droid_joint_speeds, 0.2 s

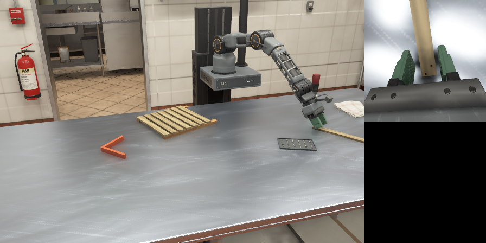R joints -17 72 57 26 19 143, 720 226 28, 50 29 -81, 51 -86 0, 42. Torso joints 496. Base. Camera 1879 -716 638, -89 22 -40, 25 97 -2

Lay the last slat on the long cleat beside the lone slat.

[0.00, 0.05, -0.03, 0.03, -0.02, -0.03, 0.56, 0.000, 0.000, 0.000, 0.00]
